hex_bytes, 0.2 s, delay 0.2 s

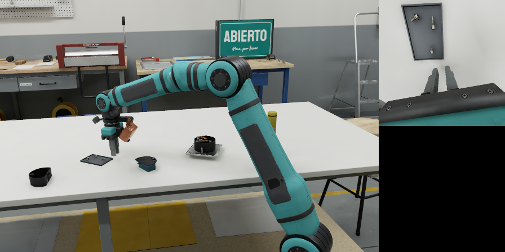R -326 567 1375, 2 100 0, 26 0 96, 17. Camera 607, -1 32 95, 100 2 0

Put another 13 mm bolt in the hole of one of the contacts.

8427E081580785A840C07
